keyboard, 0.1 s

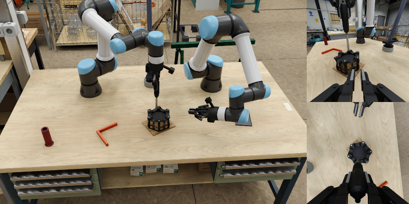R 8 880 1298, 0 100 2, -19 2 -98, 28. L 215 1036 1257, -87 24 43, 45 2 89, 13. Camera 1168, -1 61 79, 100 1 0

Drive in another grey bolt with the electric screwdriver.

R> d13 f1 s8 x14
